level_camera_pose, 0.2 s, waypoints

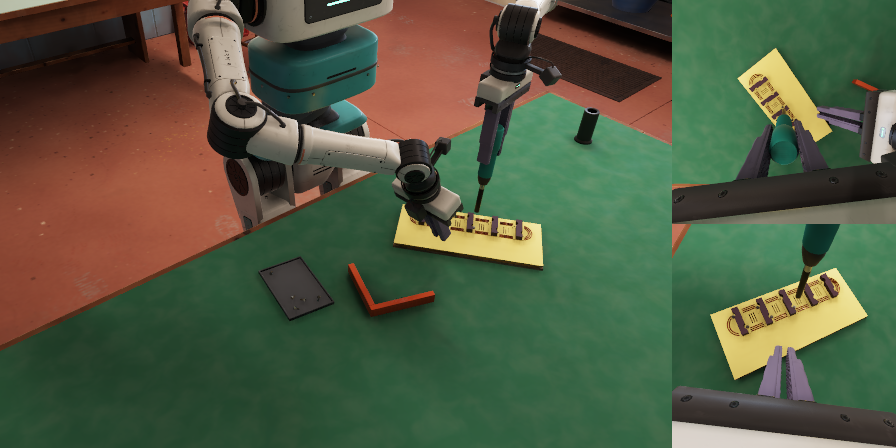R 227 791 950, 35 88 33, 69 0 -72, 8. L 315 640 1017, -2 100 -1, -65 -2 -76, 35. Base. Camera 854, 1 63 78, 100 -1 0
R557698487535588533569500428008 L579660504498600499435498424035 B500500500

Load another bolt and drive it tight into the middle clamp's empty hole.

R547697482529593522557501418016 L574661502490599497435491424024
